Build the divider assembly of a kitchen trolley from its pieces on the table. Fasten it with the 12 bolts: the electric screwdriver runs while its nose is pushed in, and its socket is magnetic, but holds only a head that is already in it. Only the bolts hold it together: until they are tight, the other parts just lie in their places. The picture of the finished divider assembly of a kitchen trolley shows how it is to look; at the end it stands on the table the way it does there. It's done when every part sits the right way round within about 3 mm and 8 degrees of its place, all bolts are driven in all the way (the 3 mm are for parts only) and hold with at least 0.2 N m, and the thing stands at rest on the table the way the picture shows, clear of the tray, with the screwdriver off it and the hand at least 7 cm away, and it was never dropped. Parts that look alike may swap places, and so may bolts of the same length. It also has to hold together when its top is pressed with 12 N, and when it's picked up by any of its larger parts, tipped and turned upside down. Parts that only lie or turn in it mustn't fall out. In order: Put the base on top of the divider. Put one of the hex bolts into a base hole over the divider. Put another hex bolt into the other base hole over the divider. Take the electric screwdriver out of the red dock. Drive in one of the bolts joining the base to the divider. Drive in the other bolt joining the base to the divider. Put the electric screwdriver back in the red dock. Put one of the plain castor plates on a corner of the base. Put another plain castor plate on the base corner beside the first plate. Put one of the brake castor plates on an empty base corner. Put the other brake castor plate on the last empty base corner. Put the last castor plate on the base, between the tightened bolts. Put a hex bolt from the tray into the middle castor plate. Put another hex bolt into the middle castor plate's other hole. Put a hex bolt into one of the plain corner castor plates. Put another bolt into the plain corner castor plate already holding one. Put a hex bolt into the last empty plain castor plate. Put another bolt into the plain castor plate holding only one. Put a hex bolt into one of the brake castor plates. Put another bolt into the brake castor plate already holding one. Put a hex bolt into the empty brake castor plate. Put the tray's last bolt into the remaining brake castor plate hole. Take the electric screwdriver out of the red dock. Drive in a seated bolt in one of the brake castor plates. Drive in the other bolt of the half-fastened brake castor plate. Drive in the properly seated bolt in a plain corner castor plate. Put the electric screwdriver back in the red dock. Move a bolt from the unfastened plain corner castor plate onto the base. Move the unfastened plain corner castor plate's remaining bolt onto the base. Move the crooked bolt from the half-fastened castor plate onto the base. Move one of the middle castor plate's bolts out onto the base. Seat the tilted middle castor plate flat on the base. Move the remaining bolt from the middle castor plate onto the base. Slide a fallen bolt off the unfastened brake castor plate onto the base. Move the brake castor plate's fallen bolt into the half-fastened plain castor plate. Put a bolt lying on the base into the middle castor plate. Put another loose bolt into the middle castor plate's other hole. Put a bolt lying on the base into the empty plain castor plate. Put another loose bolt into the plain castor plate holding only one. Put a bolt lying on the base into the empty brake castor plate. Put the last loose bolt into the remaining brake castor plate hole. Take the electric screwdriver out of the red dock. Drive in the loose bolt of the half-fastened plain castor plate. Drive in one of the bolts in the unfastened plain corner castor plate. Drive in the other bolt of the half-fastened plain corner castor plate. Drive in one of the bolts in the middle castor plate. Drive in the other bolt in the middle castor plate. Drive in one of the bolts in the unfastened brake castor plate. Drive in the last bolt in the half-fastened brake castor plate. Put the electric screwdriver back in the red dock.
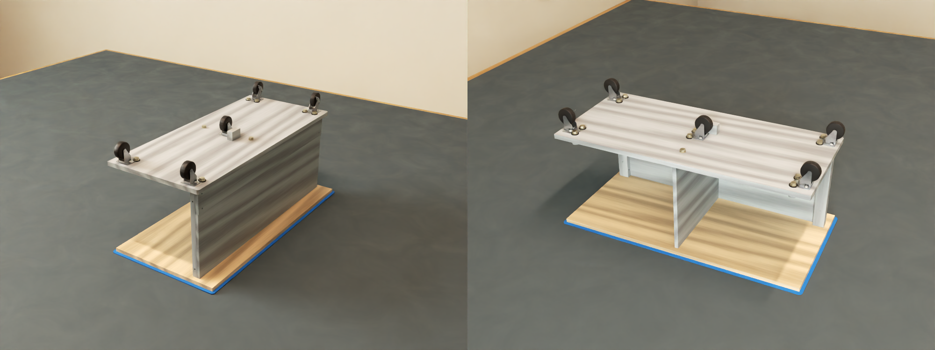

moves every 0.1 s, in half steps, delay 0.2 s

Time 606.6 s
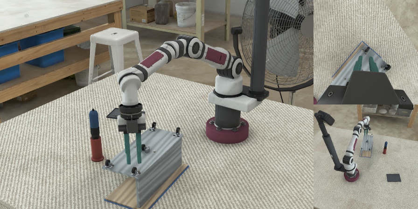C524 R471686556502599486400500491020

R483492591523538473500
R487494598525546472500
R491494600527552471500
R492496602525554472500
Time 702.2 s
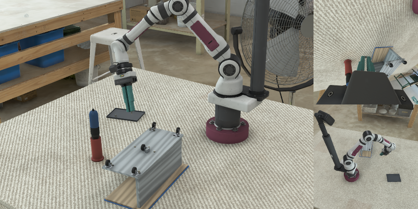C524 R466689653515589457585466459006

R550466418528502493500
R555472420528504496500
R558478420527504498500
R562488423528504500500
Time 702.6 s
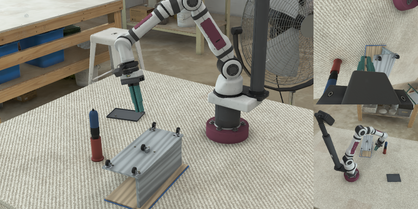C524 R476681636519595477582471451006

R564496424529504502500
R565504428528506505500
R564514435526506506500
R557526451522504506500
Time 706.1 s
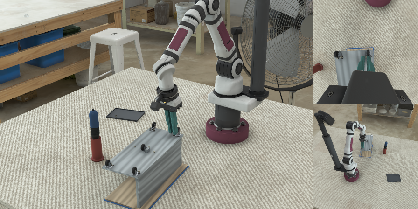C524 R504690609511598516579501439006

hold
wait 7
R498502501
R498504501
R500504500
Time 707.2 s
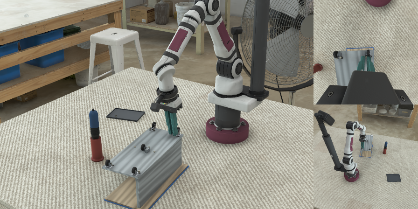C524 R504691609511598516580501439006

R500504500
R500504500
R500504500
hold
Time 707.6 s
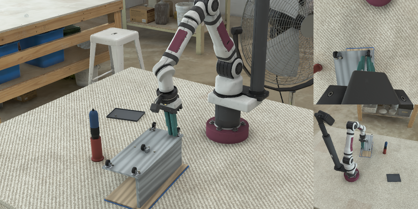C524 R504691609511598516580501439006

hold
hold
hold
hold
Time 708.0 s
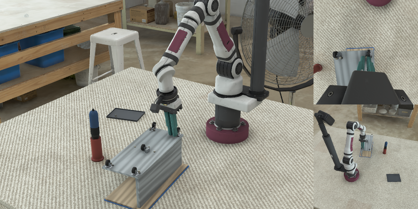C524 R504691609511598516580501439006

hold
hold
hold
hold
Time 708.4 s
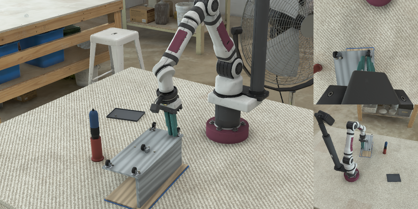C524 R504691609511598516580501439006

hold
R502504499
R502504499500504500500
R502504499500510500500
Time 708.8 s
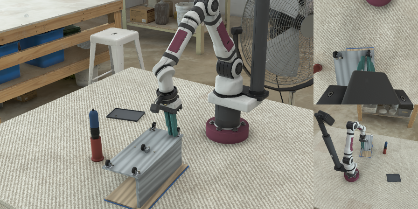C524 R504691609511598516580501439006

R502504499500516500500
R500502500500518500500
R500502500500520500500
R500502500500520500500
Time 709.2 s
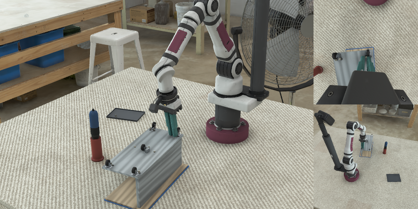C524 R504692609512598515575501434006

R500502500500520500500
R500502500500516500500
hold
hold
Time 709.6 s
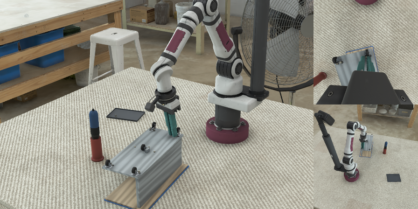C524 R504692609514598514565501424006

hold
hold
hold
hold
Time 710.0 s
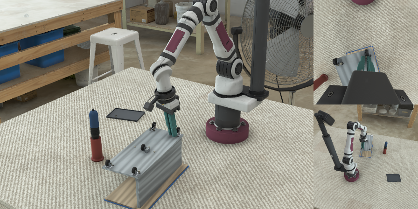C524 R504692609514598513563501422006

hold
hold
hold
hold
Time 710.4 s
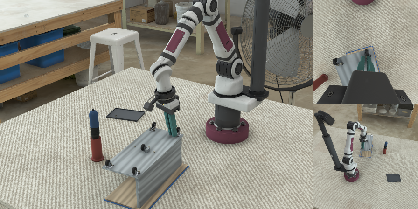C524 R504692609514598513563501422006

hold
hold
hold
hold
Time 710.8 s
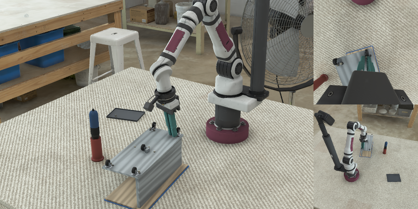C524 R504692609514598513563501422006

hold
hold
hold
hold
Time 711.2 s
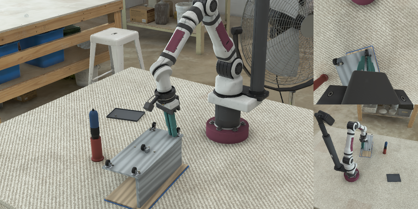C524 R504692609514598513563501422006

hold
hold
hold
hold
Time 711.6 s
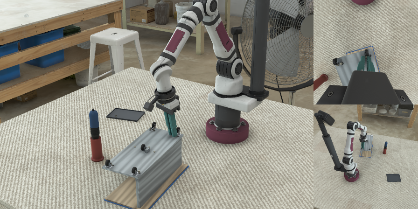C524 R504692609514598513563501422006

hold
hold
hold
hold
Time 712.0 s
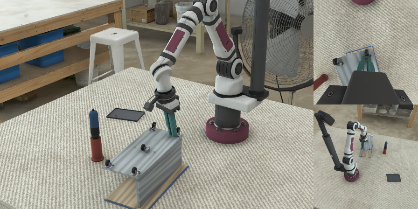C524 R504692609514598513563501422006

hold
hold
hold
hold
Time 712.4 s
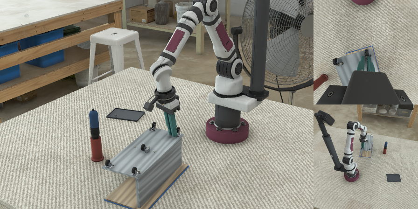C524 R504692609514598513563501422006

hold
hold
hold
hold
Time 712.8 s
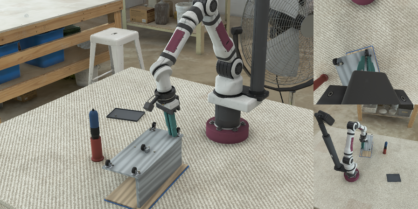C524 R504692609514598513563501422006

hold
hold
hold
hold
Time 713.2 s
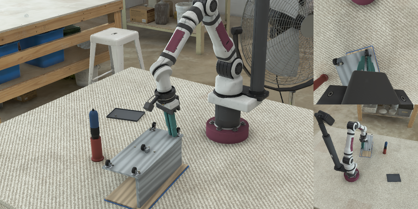C524 R504692609514598513563501422006

hold
hold
R502502499498500501504
hold
